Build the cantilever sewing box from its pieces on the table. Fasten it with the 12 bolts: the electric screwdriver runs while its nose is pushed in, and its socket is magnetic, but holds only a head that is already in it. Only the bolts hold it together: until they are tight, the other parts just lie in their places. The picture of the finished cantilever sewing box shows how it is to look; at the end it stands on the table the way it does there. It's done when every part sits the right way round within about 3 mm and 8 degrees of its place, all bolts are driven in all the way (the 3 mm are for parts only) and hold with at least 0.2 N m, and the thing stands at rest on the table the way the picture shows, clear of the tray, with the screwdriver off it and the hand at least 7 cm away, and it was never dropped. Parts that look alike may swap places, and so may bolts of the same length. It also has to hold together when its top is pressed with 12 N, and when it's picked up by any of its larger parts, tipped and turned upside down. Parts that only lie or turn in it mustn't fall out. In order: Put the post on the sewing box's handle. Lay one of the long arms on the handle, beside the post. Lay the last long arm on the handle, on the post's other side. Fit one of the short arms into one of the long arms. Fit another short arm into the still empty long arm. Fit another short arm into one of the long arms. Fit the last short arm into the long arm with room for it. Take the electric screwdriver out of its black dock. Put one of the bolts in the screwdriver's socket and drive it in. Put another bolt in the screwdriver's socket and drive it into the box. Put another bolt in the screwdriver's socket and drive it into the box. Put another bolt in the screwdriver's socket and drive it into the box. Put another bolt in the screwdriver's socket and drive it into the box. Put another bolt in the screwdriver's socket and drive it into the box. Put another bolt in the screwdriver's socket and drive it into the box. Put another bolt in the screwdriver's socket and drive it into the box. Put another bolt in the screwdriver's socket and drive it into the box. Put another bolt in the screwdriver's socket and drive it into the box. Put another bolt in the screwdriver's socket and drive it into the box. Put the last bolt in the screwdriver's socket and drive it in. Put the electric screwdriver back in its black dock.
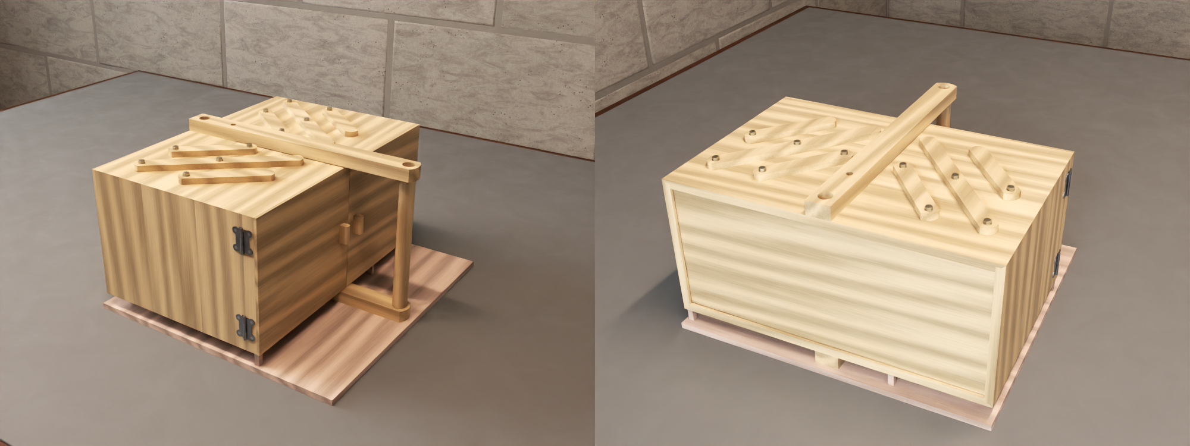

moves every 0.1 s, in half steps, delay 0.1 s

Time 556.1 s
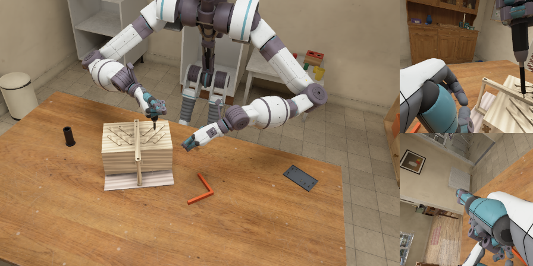C541 R490682496600502498497537407000t584618598i532549580m507545570e383711618 L504731497439576523550514585000t524454633i527430635m509446593e653704560

R408496549483478491500 L432498519482518470500
R410496553479478492500 L431500521482516470500
R410496555476478491500i500502495 L429498522483516472500
R411496557474480491500 L429498522483516472500
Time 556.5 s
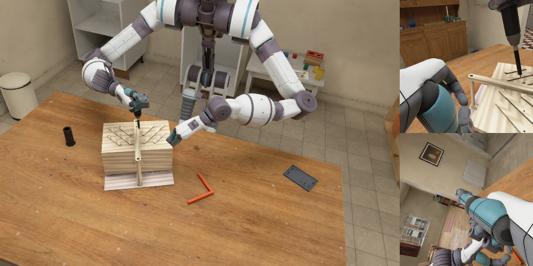C541 R471681507599496512513526404000t584618598i532549580m507545570e382715630 L491732501459589519563513577000t524454633i527430635m509446593e638708549

R415498555472482492500 L431502519482518470500
R423504551473484494500 L431502519480518470500
R436512545477486492500 L431502521480516470500
R454516533482488495500e513518515 L432504523486512475500e406488453
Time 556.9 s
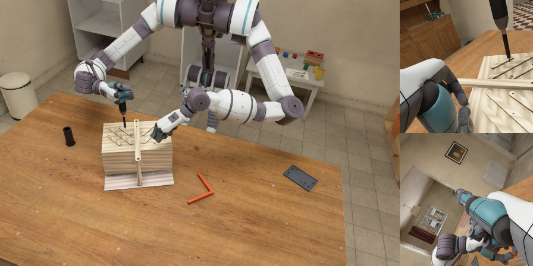C541 R454681519597494525525507403000t584618598i532548580m507545570e384721639 L478733505480597511574508567000t524454633i527430635m509446593e619708537

R471518521489492497500i500502495 L434504522490506480500
R486516509494494500500 L437502521496498489500
R497516503 L439504521504490499500
R500508500 L440502516511482507500
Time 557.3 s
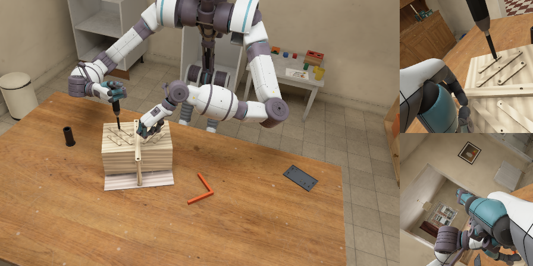C541 R447684525595494530530497405000t584618598i532548580m507544570e387724642 L464734509495600504578501563000t524454633i527430635m509446593e600707530

L442502516515476514500
L448502514515476514500
L456504513512478513500
R501498502498500501500 L465500509507482510500e474518510
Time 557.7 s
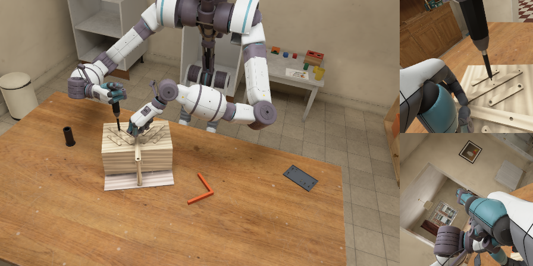C541 R447685525595494531531497405000t584618598i532548580m507544570e387725642 L452734512486598513567500574000t524454633i527430635m509446593e589714532

L475502508507488508500
R502500499
L496500501
hold
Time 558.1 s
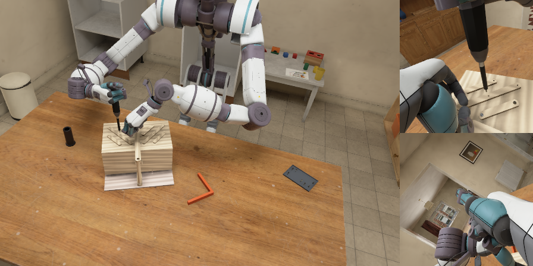C541 R447685525595494531531496405000t584618598i532548580m507544570e387725642 L447735514480597516560499580000t524454633i527430635m509446593e585716533

hold
hold
hold
hold
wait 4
